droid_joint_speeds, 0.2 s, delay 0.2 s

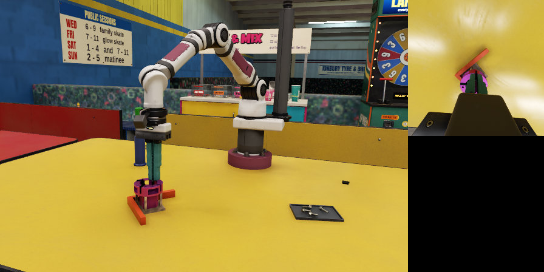R joints 19 51 73 -18 65 142, 473 -166 80, 1 0 -100, -2 100 0, 4. Camera 1145 196 340, -93 -31 -20, -32 95 2

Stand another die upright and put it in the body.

[0.00, 0.01, -0.02, 0.00, 0.01, 0.00, 0.97]
